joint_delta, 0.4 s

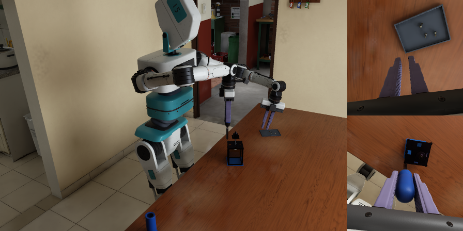R joints 108 16 -101 99 -74 82 52, 407 -18 999, -1 0 -100, 48 -88 0, 32. L joints 61 42 -64 70 79 -96 -46, 496 308 829, -20 -11 -97, 91 34 -23, 16. Torso joints 384. Base. Camera 1050 -1384 1700, -53 74 -41, 82 56 -5

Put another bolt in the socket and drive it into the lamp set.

R501500501500501501500490 L477551485570413602394495 B500500500
